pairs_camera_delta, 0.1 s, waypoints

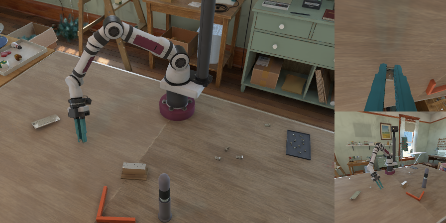R -355 116 1250, 10 99 13, 92 -4 -39, 12. Camera 1718, -1 -75 -67

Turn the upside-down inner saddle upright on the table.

position x=+0 y=+0 z=-2 rotation rx=-4.8 ry=+25.8 rz=+3.0 grip=-4
